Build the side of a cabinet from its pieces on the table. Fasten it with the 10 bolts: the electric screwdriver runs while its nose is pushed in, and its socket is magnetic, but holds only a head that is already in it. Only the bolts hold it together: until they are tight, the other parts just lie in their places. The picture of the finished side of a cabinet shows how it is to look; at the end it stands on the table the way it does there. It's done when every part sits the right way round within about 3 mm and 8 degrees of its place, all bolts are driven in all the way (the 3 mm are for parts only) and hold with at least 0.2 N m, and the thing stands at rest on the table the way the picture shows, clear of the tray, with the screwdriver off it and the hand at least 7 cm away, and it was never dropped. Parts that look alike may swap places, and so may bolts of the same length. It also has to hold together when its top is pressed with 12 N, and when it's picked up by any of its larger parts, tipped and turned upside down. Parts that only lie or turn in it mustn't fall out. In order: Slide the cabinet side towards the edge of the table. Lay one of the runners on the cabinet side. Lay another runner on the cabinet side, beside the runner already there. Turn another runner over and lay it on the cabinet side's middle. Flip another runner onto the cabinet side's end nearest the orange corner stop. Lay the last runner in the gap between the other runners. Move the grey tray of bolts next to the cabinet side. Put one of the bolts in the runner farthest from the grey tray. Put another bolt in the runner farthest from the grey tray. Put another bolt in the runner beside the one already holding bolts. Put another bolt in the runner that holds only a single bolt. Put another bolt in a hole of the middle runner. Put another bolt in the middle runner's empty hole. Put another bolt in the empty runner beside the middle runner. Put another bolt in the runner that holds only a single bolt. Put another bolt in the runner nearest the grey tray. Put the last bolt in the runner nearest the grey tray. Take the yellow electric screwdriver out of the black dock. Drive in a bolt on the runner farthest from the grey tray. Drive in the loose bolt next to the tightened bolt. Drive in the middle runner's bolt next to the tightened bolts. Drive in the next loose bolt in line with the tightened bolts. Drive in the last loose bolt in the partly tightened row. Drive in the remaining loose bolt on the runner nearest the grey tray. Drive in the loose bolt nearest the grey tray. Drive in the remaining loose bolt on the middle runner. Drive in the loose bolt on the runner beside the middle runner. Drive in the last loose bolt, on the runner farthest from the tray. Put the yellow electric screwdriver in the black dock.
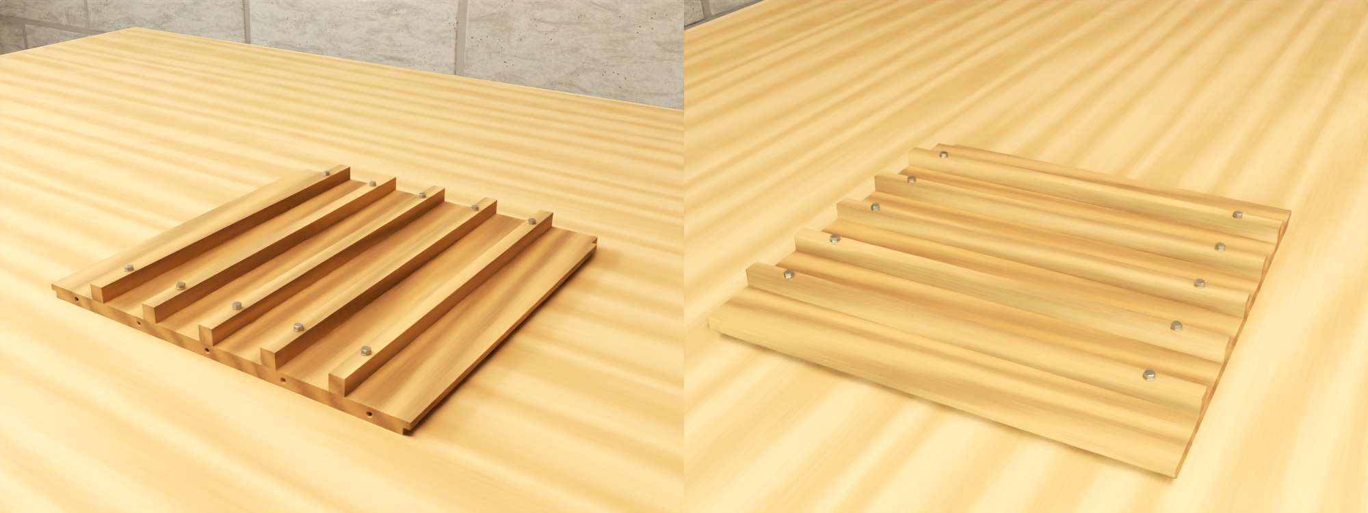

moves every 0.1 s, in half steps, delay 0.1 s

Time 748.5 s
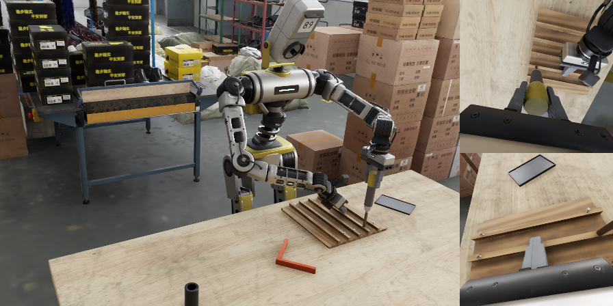C523 R626717626561571534549499413000e521666615 L638675600500600500454500589036e657634668

hold
hold
hold
hold
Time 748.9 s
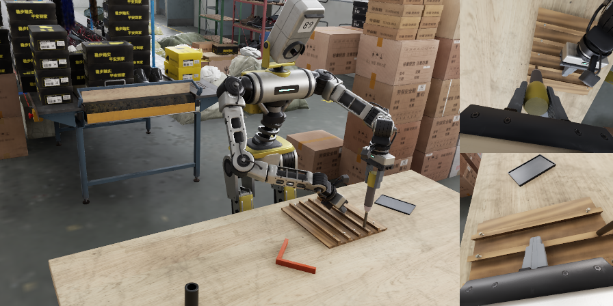C523 R626717626562571534549499413000e521666615 L638675600500600500454500589036e657634668

L501514499
hold
L500516500
hold
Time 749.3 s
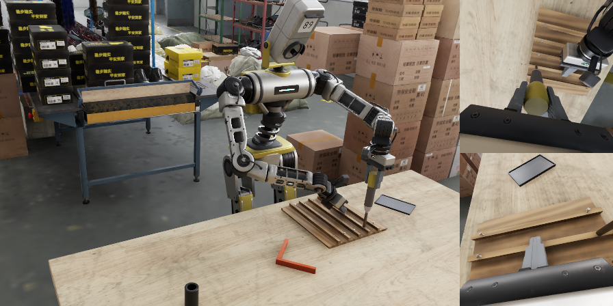C523 R626717626562571534549499413000e521666615 L638675600500600500454500589036e657634667

hold
hold
hold
hold
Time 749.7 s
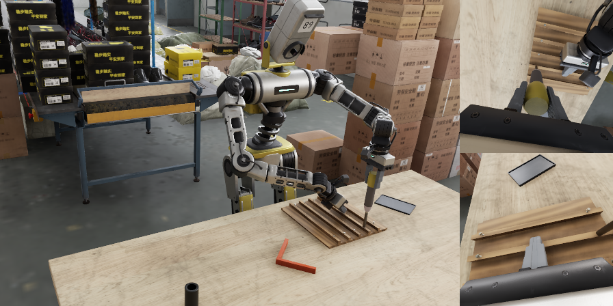C523 R626717626562571534549499413000e521666615 L638675600500600500454500589036e657634667

hold
Re502496496 Le463566499
hold
hold
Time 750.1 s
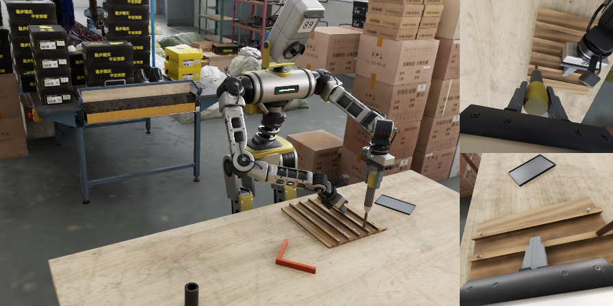C523 R626717626561571534549499413000e521665614 L638675600500600500454500589036e654639667

L504514502
L501508501
L500500500e508490503
L500486500e516476502
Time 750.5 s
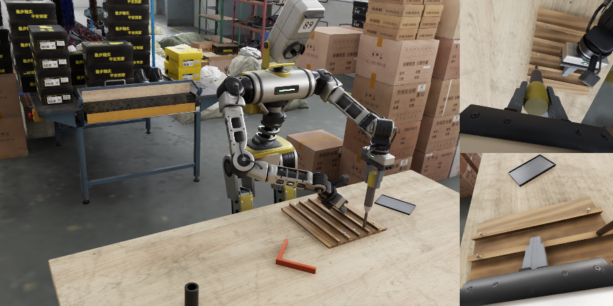C523 R626717626561571534549499413000e521665614 L638674600500600500454500589036e652642667

L503474503e518470502
L513460507e524464505
R499508501 L527454513e531458512
R500500503 L542456524e539454523
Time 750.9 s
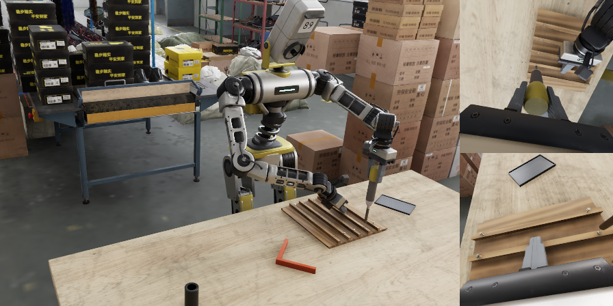C523 R626717626561571534549499413000e521665614 L640668601500600500454500589036e656635667

R507490510 L546460528e540456531
R529482522 L532472519e528466523
R546482528 L517486509
R545498526 L508494503
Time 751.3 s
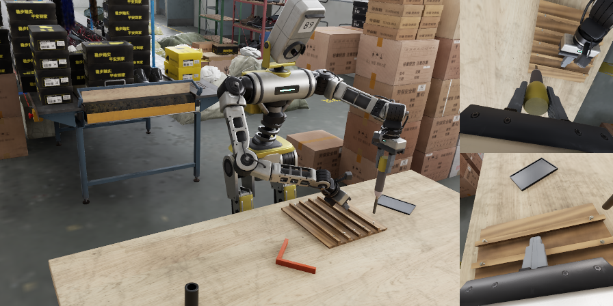C523 R630715629561572534549500413000e524665614 L647661606500600500454500589036e664627672

R534514521
R518518510
R504518502
R499514499
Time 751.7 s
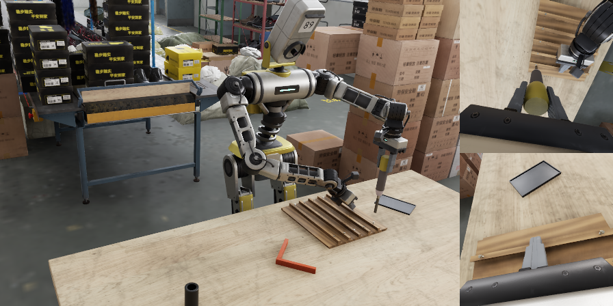C523 R636717633560572534549500413000e531665618 L648661606500600500454500589036e665626673

R497512500
hold
hold
hold
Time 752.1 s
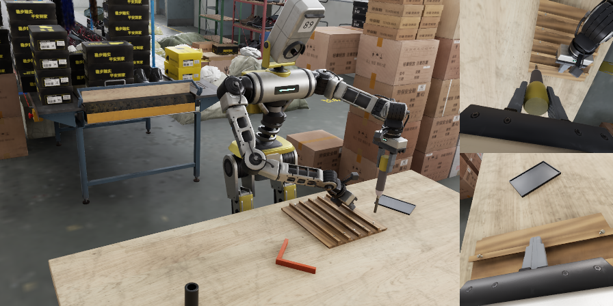C523 R636717633561571534549499413000e531665618 L648661606500600500454500589036e665626673

hold
hold
hold
hold
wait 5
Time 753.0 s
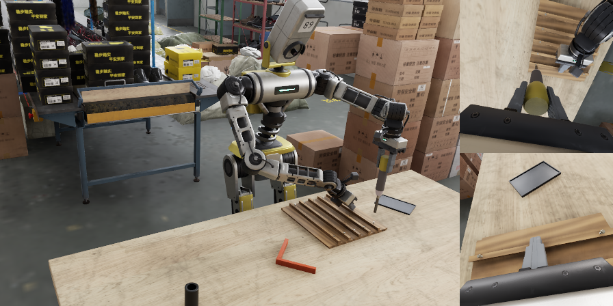C523 R636717633561571534549499413000e531665618 L648661606500600500454500589036e665626673

hold
hold
hold
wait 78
L503508500
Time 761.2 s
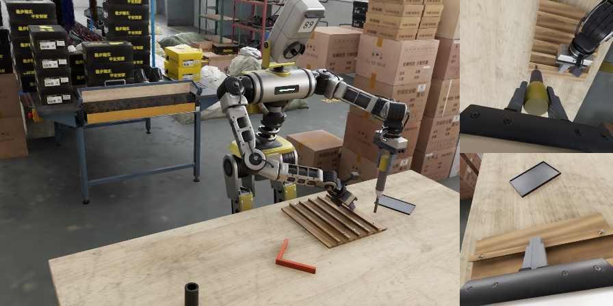C523 R636717633561571534549499413000e531665618 L648661606500600500454500589036e665626673

L504520499
L504526499
L504524499
L503522500
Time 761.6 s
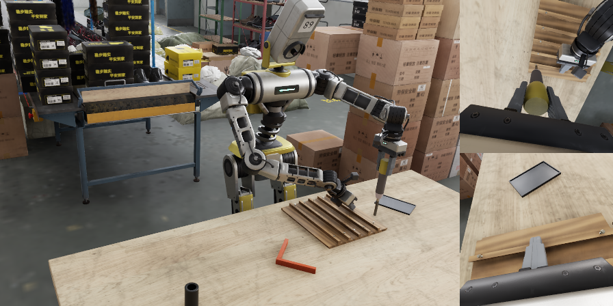C523 R636717633561571534549499413000e531665618 L649666606500600500454500589036e664629674

L500518500
L500512500
L500508500
L500506500
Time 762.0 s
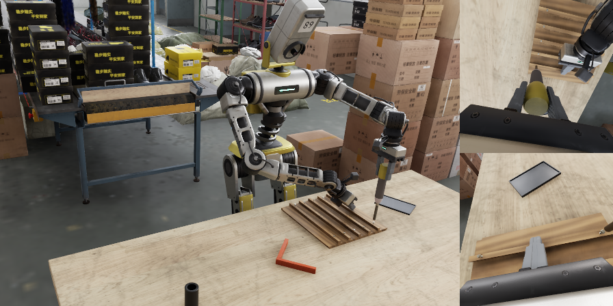C523 R636717633561571534549499413000e531665618 L649669606500600500454500589036e664630674

L500506500
L501506499
L501506499
L500506500
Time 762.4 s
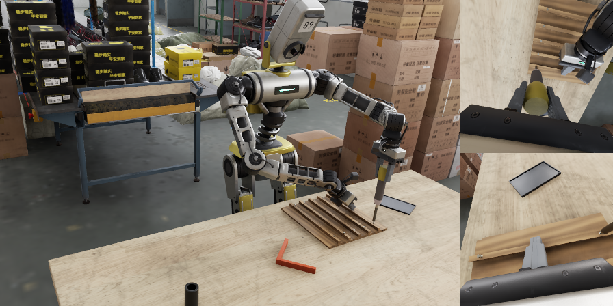C523 R636717633561571534549499413000e531665618 L649671606500600500454500589036e664631674

L500506500
L500508500
L501510499
L501510499
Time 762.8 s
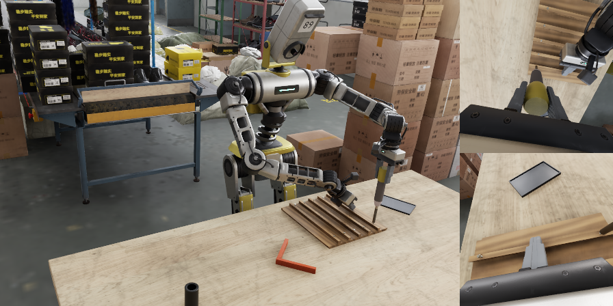C523 R636717633561571534549499413000e531665618 L649672606500600500454500589036e664631675

L501512501
hold
L500512500
hold
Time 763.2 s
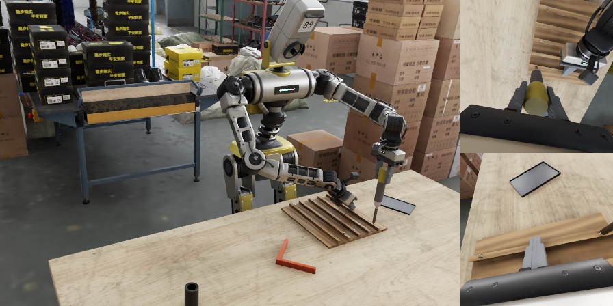C523 R636717633561571534549499413000e531665618 L649673606500600500454500589036e664632675

L500514500
hold
hold
L501514501
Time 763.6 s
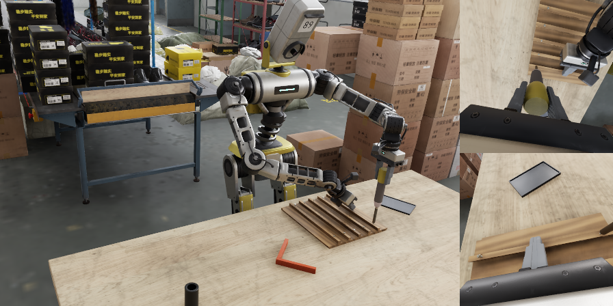C523 R636717633562571534549499413000e531665618 L649673606500600500454500589036e664632675

hold
L501516501
hold
hold
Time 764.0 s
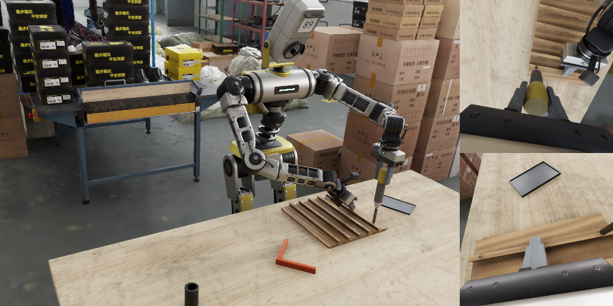C523 R636717633562571534549499413000e531665618 L649673606500600500454500589036e664632675

hold
hold
L500516500
hold
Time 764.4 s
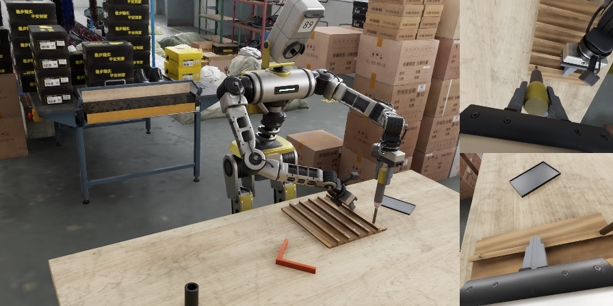C523 R636717633562571534549499413000e531665618 L649674606500600500454500589036e664632675

hold
L501516501
hold
L501516501
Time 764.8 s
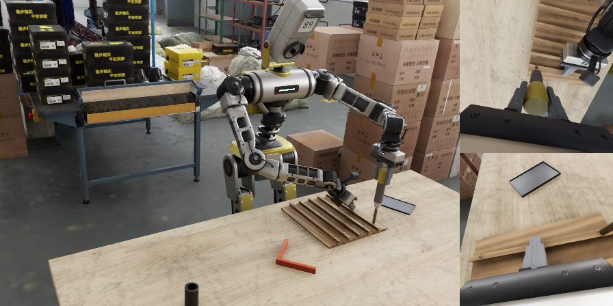C523 R636717633562571534549499413000e531665618 L649674606500600500454500589036e664632675

hold
hold
L500516500
hold
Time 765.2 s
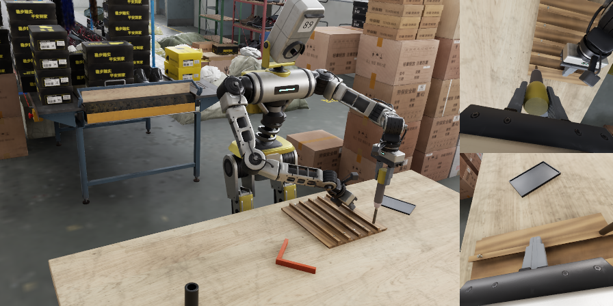C523 R636717633562571534549499413000e531665618 L649674606500600500454500589036e664632675

L501516501
L501516501
hold
hold
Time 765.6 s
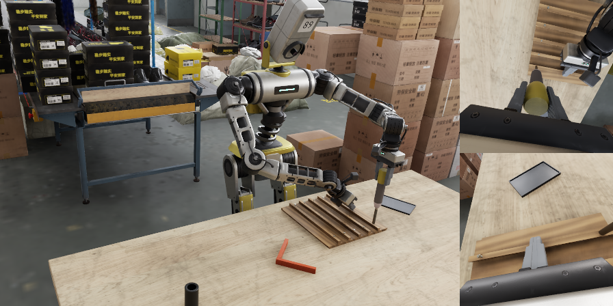C523 R636717633562571534549499413000e531665618 L649674606500600500454500589036e664632675

L500516500
hold
L501516501
L501516501
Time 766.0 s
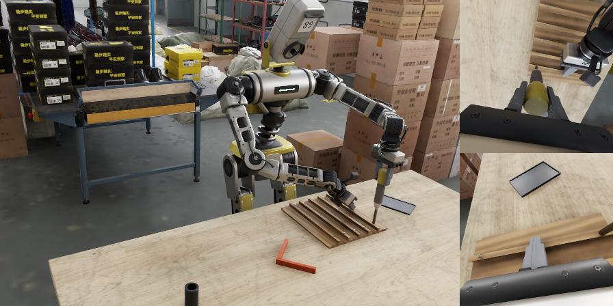C523 R636717633562571534549499413000e531665618 L649674606500600500454500589036e664632675

hold
hold
L500516500
hold
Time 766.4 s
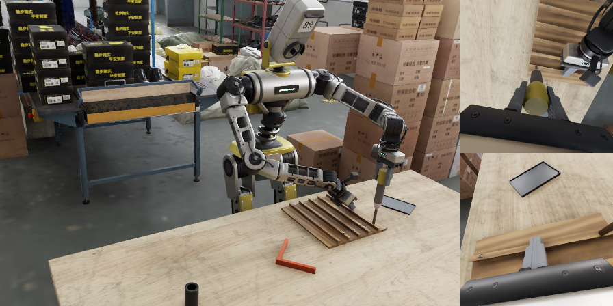C523 R636717633562571534549499413000e531665618 L649675606500600500454500589036e664632675

hold
L501516501
hold
hold
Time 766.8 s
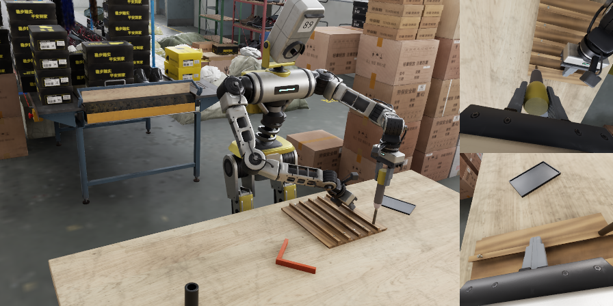C523 R636717633562571534549499413000e531665618 L649675606500600500454500589036e664632675

hold
hold
hold
L500516500
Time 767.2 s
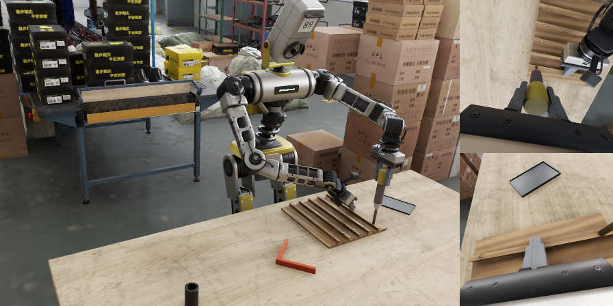C523 R636717633562571534549499413000e531665618 L649675606500600500454500589036e664632675

hold
hold
hold
hold
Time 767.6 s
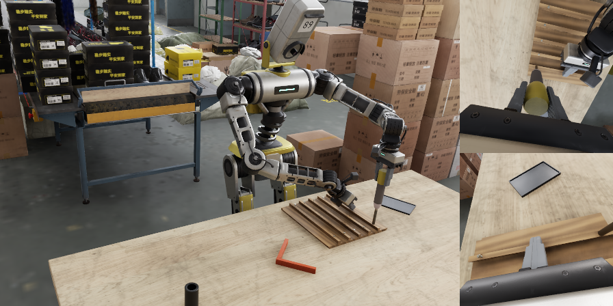C523 R636717633562571534549499413000e531665618 L649675606500600500454500589036e664632675

hold
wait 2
Le462576495
hold
hold
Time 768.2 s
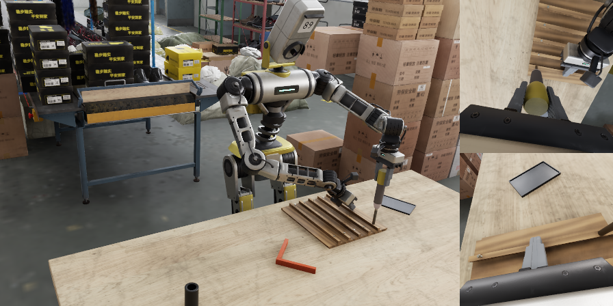C523 R636717633562571534549499413000e531665618 L648675605500600500454500589036e661638674

hold
L501512501
L500504500
L500494500e510484502
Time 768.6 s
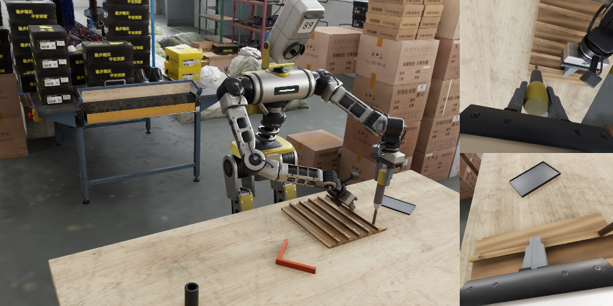C523 R636717633562571534549499413000e531666618 L649675606500600500454500589036e659641674

L500482500e516470502
L507472507e521468508
L515460519e525464515
R497506500 L529462533e536462532
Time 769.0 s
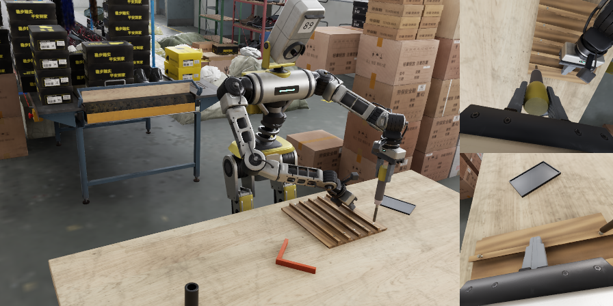C523 R636717633561571534549499413000e531665618 L650669608500600500454500589036e664634675

R494496497 L541462546e544456549
R480488488 L533464557e544458558
R459482478 L510470562e537460559
R437488469 L482484562e530468554
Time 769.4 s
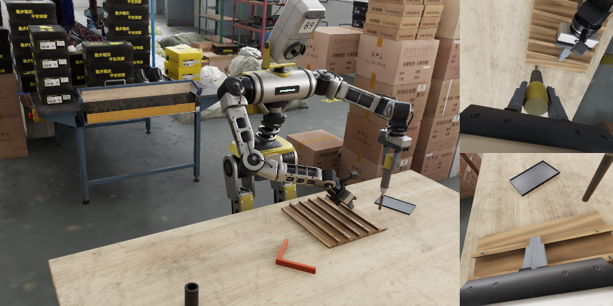C523 R633716631561572534549500413000e530665617 L656663618500600500454500589036e671627684

R426498463 L456496558
R429506463 L444502560
R441506468 L441498562e509496533
R461512479 L442496564e511480531
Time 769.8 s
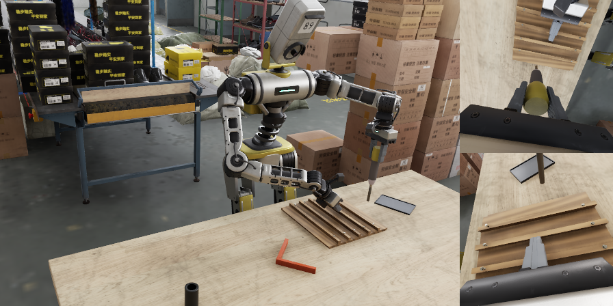C523 R618715623561572533549499413000e515665612 L647662631500600500454500589036e675624694

R485516490 L442500561
R497516497 L442500558
R501510499 L439498558
R500510500 L438498560e503498506
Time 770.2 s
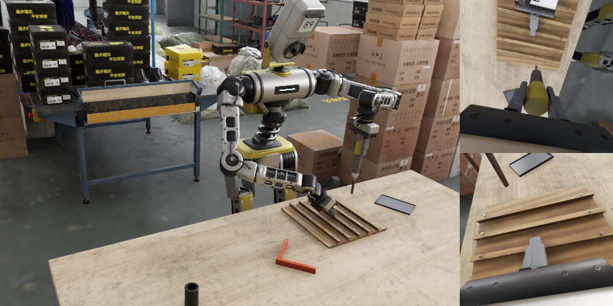C523 R615717621561572534549500413000e511665612 L634662645500600500454500589036e677622700

R501510499 L438498560
L448496547
L465496530
L483498514
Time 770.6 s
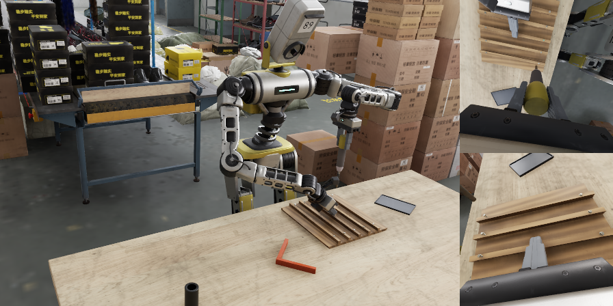C523 R615717621561571534549500413000e511665612 L622661656500600500454500589036e677622700

L494498503
hold
hold
hold
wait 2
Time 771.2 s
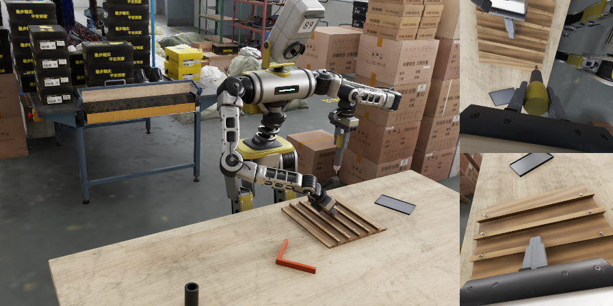C523 R615717621561571534549500413000e511665612 L620661657500600500454499589036e677622699

hold
hold
hold
hold
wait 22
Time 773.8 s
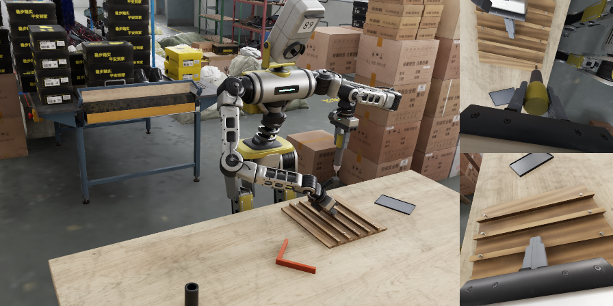C523 R615717621561571534549500413000e511665612 L620661657500600500454499589036e677622699

hold
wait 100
L499506499
L500516497
L500522497
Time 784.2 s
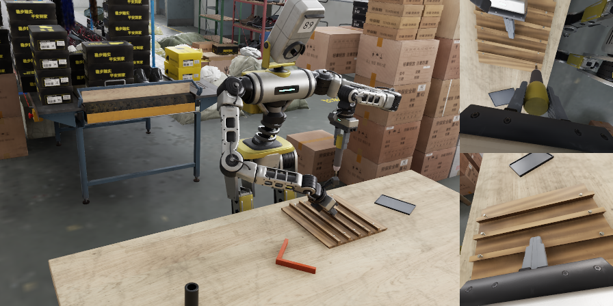C523 R615717621561571534549500413000e511665612 L620663657500600501454499589036e677623699

L500524497
L500522500
L500518500
L500512500
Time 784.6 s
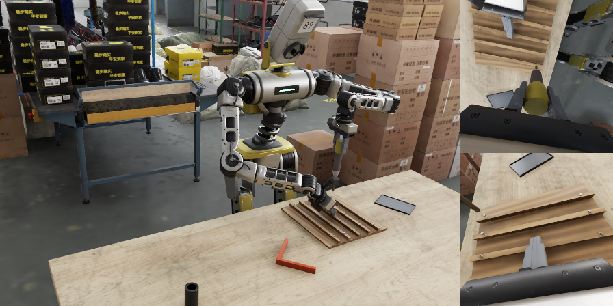C523 R615717621561571534549500413000e511665612 L620668657500600501454499589036e677625700

L501508499
L501508499
L501508499
L500510500
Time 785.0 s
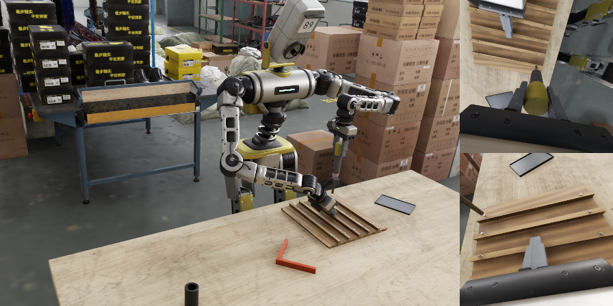C523 R615717621561571534549500413000e511665612 L620671657500600500454499589036e676627700

L500508500
L500506500
L501506499
L501508499
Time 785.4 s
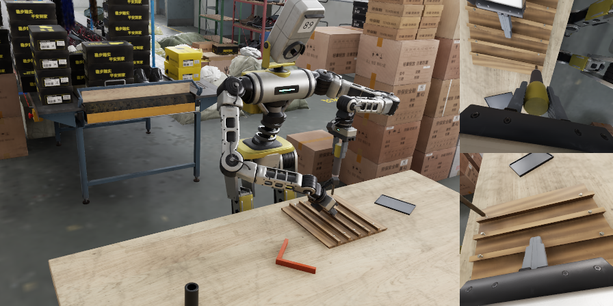C523 R615717621561571534549500413000e511665612 L620672657500600501454499589036e676627701

L501508499
L501508499
L500508500
L500510503
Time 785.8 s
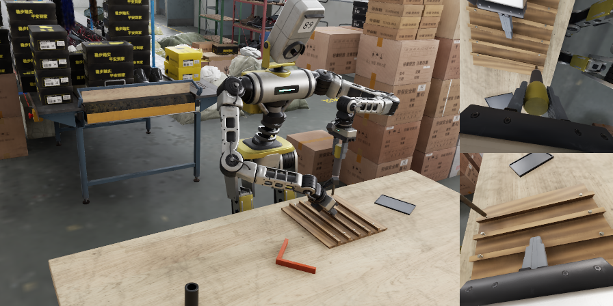C523 R615717621561571534549500413000e511665612 L620672657499600500454500589036e676628701

hold
L506508497
L500510497
hold
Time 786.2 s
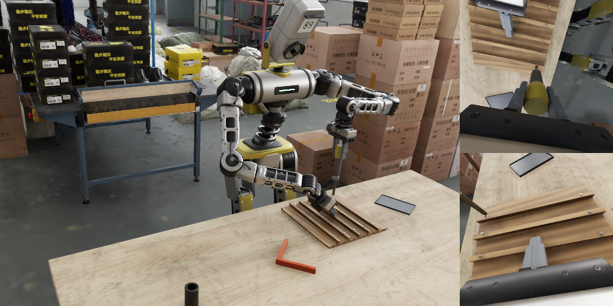C523 R615717621561571534549500413000e511665612 L620673656501600499454501589036e676628700

hold
hold
hold
hold
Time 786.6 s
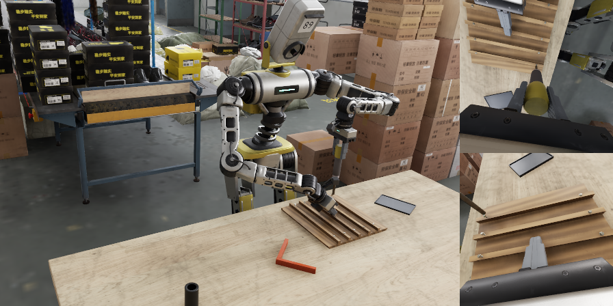C523 R615717621561571534549500413000e511665612 L621673657502600501454500589036e676628701

hold
L496506504
L494506503
L494508503
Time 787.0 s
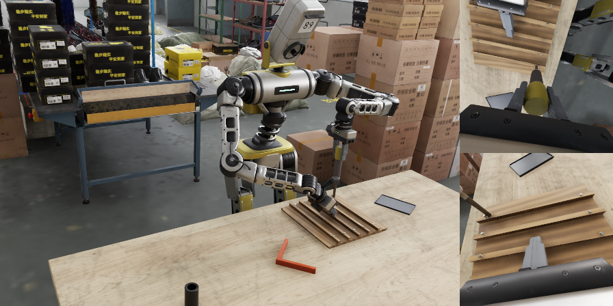C523 R615717621561571534549500413000e511665612 L621674657502600499454502589036e676629701

hold
L497508503
L497508503
L497510503
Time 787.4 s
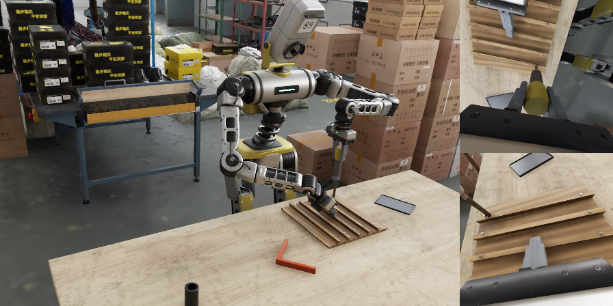C523 R615717621561571534549500413000e511665612 L621675657502600498454502589036e676629701

hold
hold
L506510506
hold
